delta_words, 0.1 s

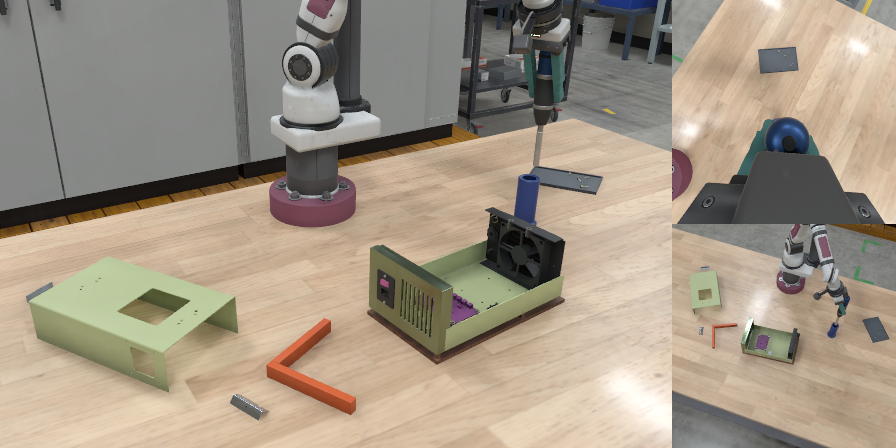R 362 326 1183, 27 91 33, 79 -1 -62, 34. Camera 583, 0 44 90, 100 0 0

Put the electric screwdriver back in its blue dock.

R left 3 down 14 away 10 tipaway 1 ccw 2 tipleft 1 close 33
